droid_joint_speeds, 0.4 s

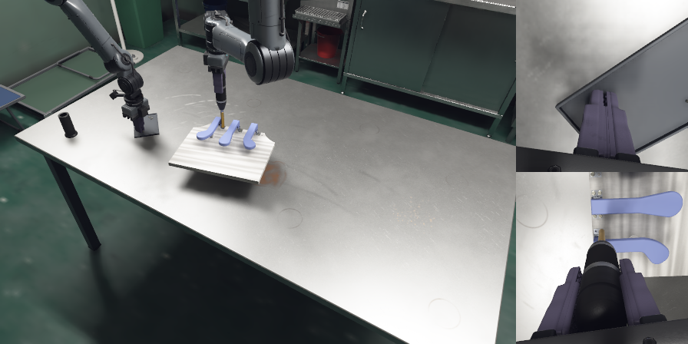R joints -13 14 -50 107 19 -88 -73, 224 -41 259, -1 1 -100, -97 -26 0, 36. L joints 12 36 -86 61 -15 -29 -4, 174 306 16, 1 6 -100, 99 -13 0, 2. Torso joints 759. Base. Camera -762 -586 900, 68 28 -68, 39 -92 1

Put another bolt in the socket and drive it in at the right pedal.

[0.00, -0.01, 0.00, -0.01, 0.00, 0.01, 0.00, 1.00, -0.03, 0.31, 0.08, 0.62, 0.03, -0.17, 0.12, 1.00, 0.000, 0.000, 0.000, 0.000]
